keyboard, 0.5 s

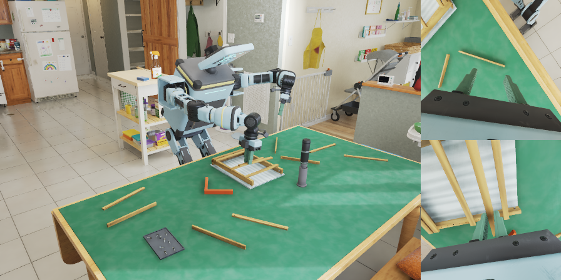R 183 705 1467, -7 100 -5, 60 0 -80, 15. L 437 621 1985, -22 94 -26, 16 30 94, 59. Base. Camera 804, 0 37 93, 100 0 0

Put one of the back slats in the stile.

R> f11 w1 x15
